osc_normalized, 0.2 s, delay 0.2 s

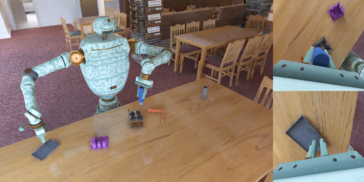R 353 -590 48, 1 0 -100, -99 -12 -1, 13. L 506 53 249, 12 -32 -94, -94 -35 0, 32. Base. Camera 1409 -492 930, -74 42 -52, 50 86 -2

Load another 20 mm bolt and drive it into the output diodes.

[0.000, 0.000, 0.000, 0.000, 0.000, 0.000, 0.77, -0.004, 0.001, -0.028, 0.000, 0.000, 0.000, 1.00, 0.000, 0.000, 0.000]
